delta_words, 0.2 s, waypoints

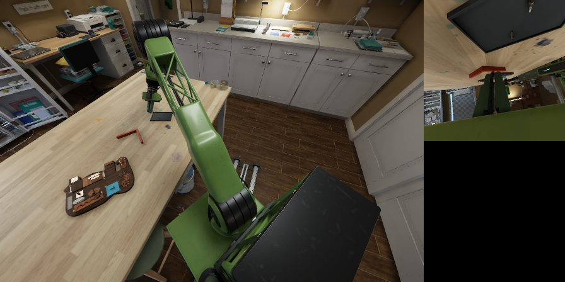R -431 647 766, -13 62 -78, 99 1 -16, 6. Base. Camera 710, 0 78 63, 100 0 0

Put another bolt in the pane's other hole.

R left 12 up 6 near 24 tipaway 9 cw 5 tipright 2 close 6 B500500500
